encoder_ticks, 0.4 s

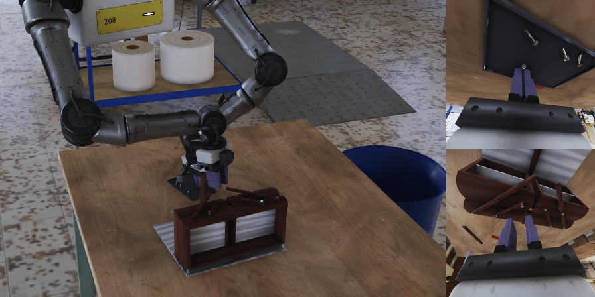R joints 45 10 -74 85 38 -85 52, 475 36 234, 15 5 -99, -30 95 1, 20. L joints 40 28 -130 97 29 -65 -147, 147 209 20, -6 25 -97, -97 -24 0, 2. Torso joints 583. Base. Camera 1778 -906 1174, -71 52 -46, 58 81 2
2557,2159,1203,3019,2485,1079,2636,20,2506,2368,568,3151,2383,1309,373,2,583,0,0,2048

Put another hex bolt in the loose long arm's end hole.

2593,2180,1121,3051,2528,1118,2354,20,2506,2367,568,3149,2383,1309,373,3,583,0,0,2048
